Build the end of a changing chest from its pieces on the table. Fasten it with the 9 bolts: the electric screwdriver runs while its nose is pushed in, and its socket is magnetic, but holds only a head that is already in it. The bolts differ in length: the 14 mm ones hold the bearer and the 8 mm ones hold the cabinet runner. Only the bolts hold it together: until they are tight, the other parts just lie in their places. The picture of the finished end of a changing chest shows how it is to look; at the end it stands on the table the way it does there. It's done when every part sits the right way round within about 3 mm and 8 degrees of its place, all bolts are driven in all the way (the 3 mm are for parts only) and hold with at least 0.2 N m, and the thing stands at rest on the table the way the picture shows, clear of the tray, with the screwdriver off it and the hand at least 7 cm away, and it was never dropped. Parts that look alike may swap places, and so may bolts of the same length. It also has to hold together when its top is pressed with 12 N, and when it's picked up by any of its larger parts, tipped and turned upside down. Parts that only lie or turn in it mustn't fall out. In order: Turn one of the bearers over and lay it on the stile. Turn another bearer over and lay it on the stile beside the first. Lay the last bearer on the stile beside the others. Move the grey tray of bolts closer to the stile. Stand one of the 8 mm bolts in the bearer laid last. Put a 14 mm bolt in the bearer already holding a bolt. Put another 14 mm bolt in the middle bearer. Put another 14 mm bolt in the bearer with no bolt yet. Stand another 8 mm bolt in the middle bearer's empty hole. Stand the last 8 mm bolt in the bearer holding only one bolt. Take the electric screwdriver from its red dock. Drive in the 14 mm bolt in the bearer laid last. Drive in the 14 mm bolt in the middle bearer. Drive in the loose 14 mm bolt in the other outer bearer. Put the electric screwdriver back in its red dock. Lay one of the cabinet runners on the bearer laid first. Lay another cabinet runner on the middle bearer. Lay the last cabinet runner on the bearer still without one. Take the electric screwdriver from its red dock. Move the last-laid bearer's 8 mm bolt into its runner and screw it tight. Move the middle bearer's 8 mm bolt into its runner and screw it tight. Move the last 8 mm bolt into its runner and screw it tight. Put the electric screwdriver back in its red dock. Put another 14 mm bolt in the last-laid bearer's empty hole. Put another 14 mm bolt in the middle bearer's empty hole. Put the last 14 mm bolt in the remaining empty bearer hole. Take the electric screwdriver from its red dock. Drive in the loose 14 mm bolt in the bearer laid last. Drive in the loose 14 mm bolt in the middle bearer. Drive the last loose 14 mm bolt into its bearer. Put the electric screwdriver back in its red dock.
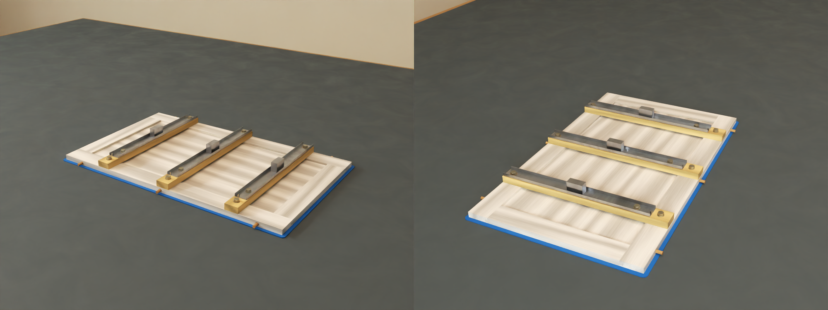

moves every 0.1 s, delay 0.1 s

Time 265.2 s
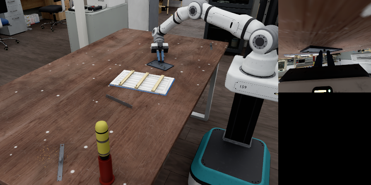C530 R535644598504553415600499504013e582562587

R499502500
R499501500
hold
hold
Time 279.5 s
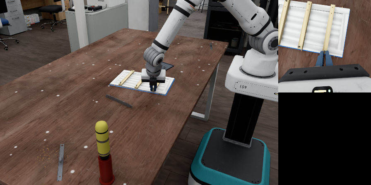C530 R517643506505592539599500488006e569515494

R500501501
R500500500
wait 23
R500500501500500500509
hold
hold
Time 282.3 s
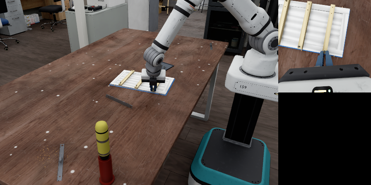C530 R517643506505592539599500488006e569515494

hold
hold
hold
R500497500
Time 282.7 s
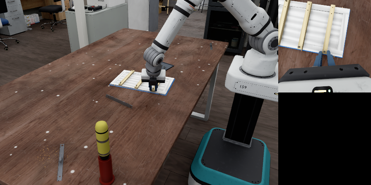C530 R517644506505592539599500488015e569515494

R500490500
R500485500
R500485500
R500489500
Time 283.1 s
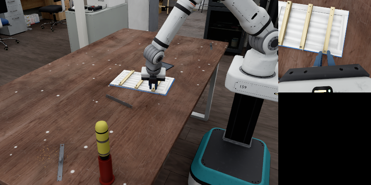C530 R517640506505592539599500488015e571513495

R500494500
hold
hold
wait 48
R500498503501497499500
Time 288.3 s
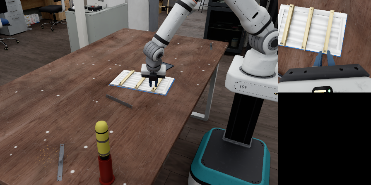C530 R517637506505592539599500488015e572512495

R500494508502491497500
R500492514504484495500
R500494520506477492500
R501496525508473489500
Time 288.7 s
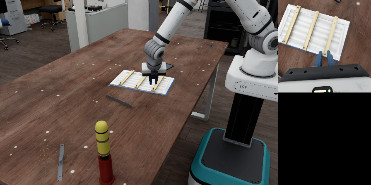C530 R517635510503590543600495504015e573510496

R501496527509471488500
R502496528509471487500
R501496527509472486500
R501497527509473485500
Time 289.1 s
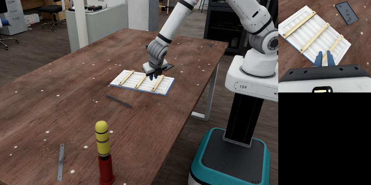C530 R518634521498584554588476541015e574510498

R500497527510473485500
R501498527510473484500
R500499527510474483500
R500500527509475483500
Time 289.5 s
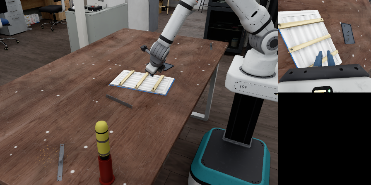C530 R518633532493577563558452565015e573510501

R500500528509475482500
R500500527510475482503
R500500528510476481500
R500500528510476481500
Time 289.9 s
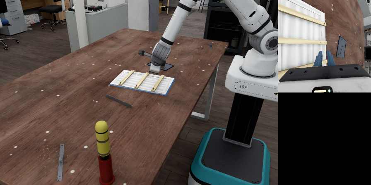C530 R518633543488571570518433572017e572511505

R500499528510476481496
R501500528510477480500
R502501528510477479500
R502501528510477479500
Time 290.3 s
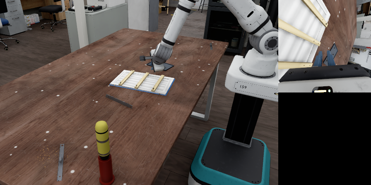C530 R518633555483565574475425561014e570512510

R502501528510478480500
R501501528511478480500
R500502528511478479500
R500502528511478478500
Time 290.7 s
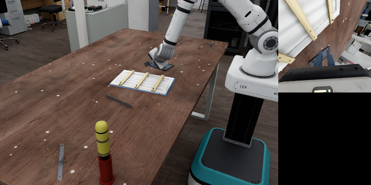C530 R519634567477560576437431535014e570513517

R500503529511479478503
R500504530511479479500
R500503530511479479500
R501503530511479478497
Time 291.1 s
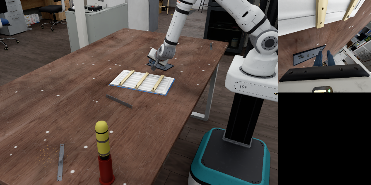C530 R519636579471556577413451503017e569515525

R502504530512479478500
R501506529512480479500
R501508527511481480500
R500509522509484483500
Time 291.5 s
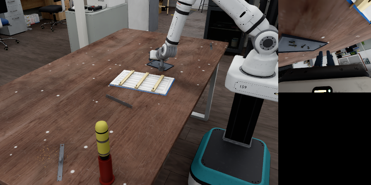C530 R519637591465554577406482470013e569518534

R501510515507489488500
R500509509504494493500
hold
hold
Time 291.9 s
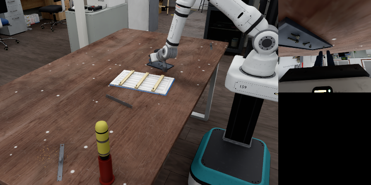C530 R519641597463553576410499456013e568522540

hold
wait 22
R500501500
R501504499
R501506499
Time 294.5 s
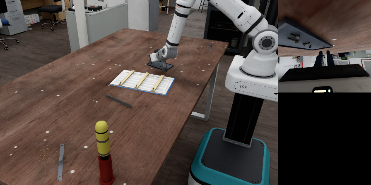C530 R520641597463553576410499457013e568522541

R500506500
R500504500
R500504500
R500503500
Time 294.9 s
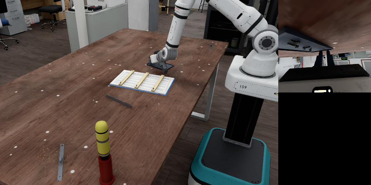C530 R520644597463553576410499457013e567524541

R500502500
R501501500
R501501500500500500496
hold
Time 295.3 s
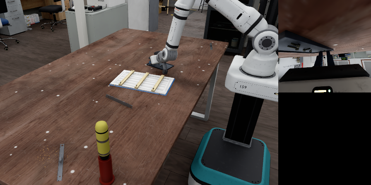C530 R520644597463553576410499457013e567525541

hold
R500500500500500500497
R500500500500500500497
hold
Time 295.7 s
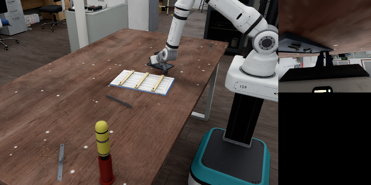C530 R520645597463553576410499457007e567525541

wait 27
R500498499
R499493497501502499500
R498488494501504498500
R497485488500509495500
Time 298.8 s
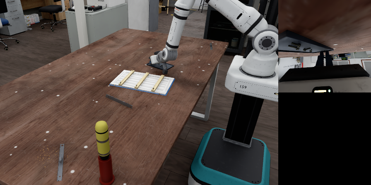C530 R520644596464553577410499457006e567524541

R496486482498514492500
R495489478495518491500
R496494476491519492500
R496495477486519494500
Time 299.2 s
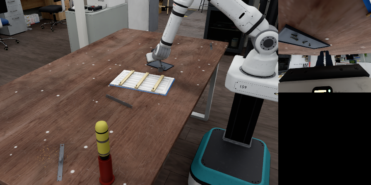C530 R518638590482557580404507473006e566521532

R497496477482518496500
R496496476478517498500
R497498475476517500500
R497499476473516502500
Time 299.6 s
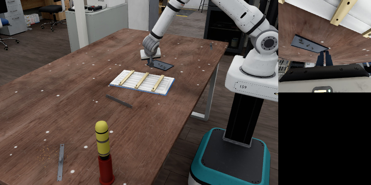C530 R517637580504575566401510496006e567518528

R498501477472515504500
R498502478471514506500
R498502478471513507500
R497501478471513509500
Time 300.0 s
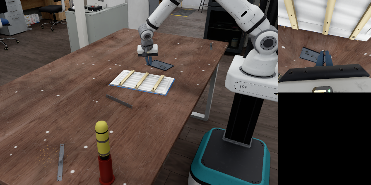C530 R515637570511594532401507513006e571515532

R497502478471512510500
R497504477472512511500
R497507479475511511500
R498508485482509508500
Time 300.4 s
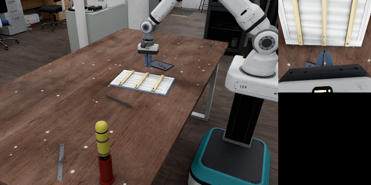C530 R513637561499600493404501528006e575514539

R499508491489506505500
R501506496494503502500
R501503499
hold
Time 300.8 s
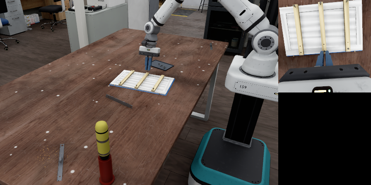C530 R512640557489596476407499537006e575515544

hold
hold
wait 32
R500501500
R501503500
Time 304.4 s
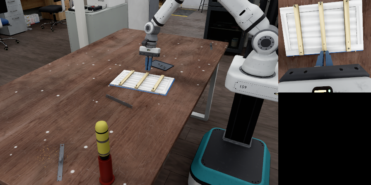C530 R512640557489596475407499537006e575516544

R501505499
R500505499
R500504499
R500502500
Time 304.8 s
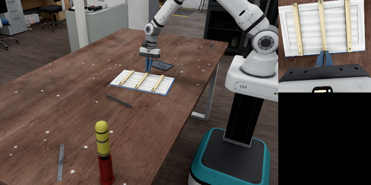C530 R512642557490596475407499537006e574517544

R500501500
hold
R500501500
hold
R501502500
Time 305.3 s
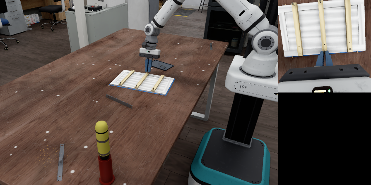C530 R512642557490596475407499537006e574517544

hold
R501502501
R500502501
R500502500
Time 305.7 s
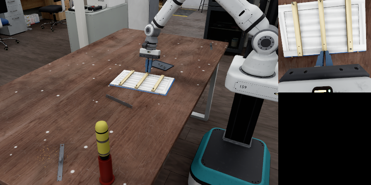C530 R513643557489596475407499537006e574517544

hold
hold
hold
hold
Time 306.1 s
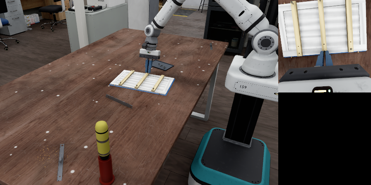C530 R513644557489596475407499537006e574518545

hold
hold
hold
R500500500500500500509
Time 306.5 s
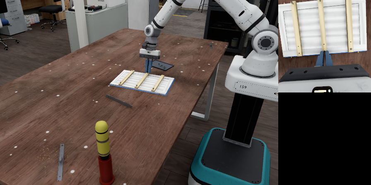C530 R513644557489596475407499537006e574518544

hold
hold
hold
R500499500
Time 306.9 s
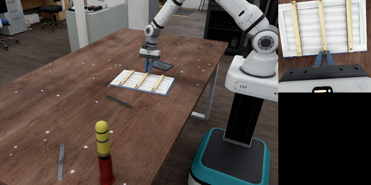C530 R513644557489596475407499537015e574518545

R500493500
R500487501
R501485501
R501487500
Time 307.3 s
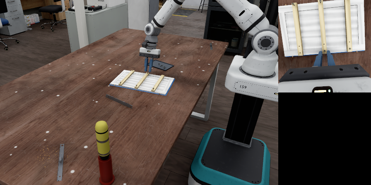C530 R513641557489596475407499537015e575516544

R500492500
hold
hold
R500500500
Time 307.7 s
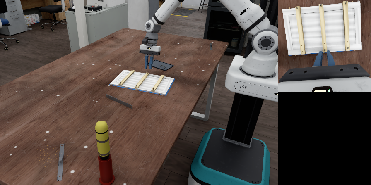C530 R513638557489596475407499537015e576514543

hold
hold
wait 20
R502499501500502498500
R506497504498507493500
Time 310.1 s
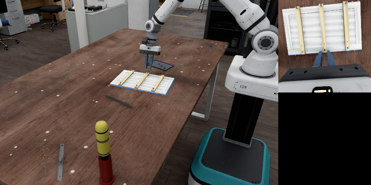C530 R513638557490596475407500537015e576514543

R509495507496513488500
R513496510495518483500
R515497512496521479500
R516498514498522477500
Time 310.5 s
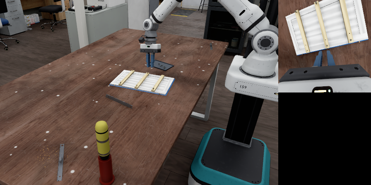C530 R517636560502596471418518554015e576516546

R516499514500521476500
R516500513502520475500
R516500512504520475503
R515500511506519475500
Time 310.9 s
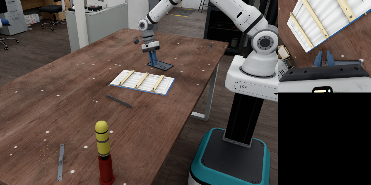C530 R523636565525591467448541575015e572523550

R515499511508518475500
R515500510509517475500
R515501510511517475495
R515502510512516475500
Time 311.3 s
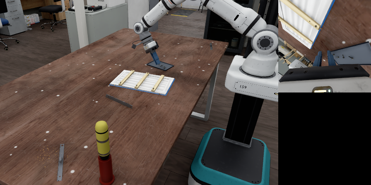C530 R529636570547582467485544588018e568531553

R513503510513515475500
R513505509514514475500
R513506508516513476500
R513506508516512476500
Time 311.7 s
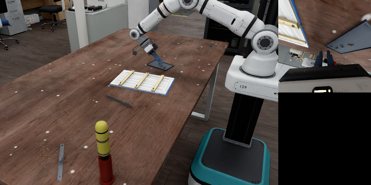C530 R535637574566568469517526595013e563542555

R511507508515510479500
R508509507511507484500
R506508504507504490500
R503504502504502495500
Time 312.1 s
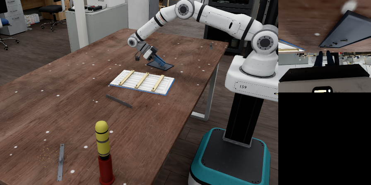C530 R539640577579554471533501594013e560554557

hold
R500500500
hold
hold
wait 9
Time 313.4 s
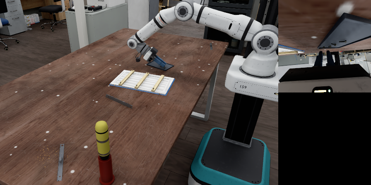C530 R539641577580553472534498594013e559557557

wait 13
R500501500
R500504499500498500500
R500506499500497500500
R500506498500497500500
R501505499500498500500
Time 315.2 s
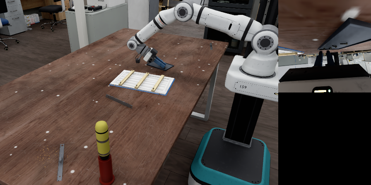C530 R539643577581553474532498595013e558557557

R501504500
R501504500
hold
R500502500500500500496
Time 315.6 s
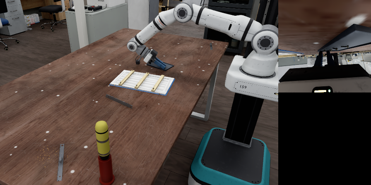C530 R540644577581553475530498595013e558558556

hold
hold
R500500500500500500497
hold
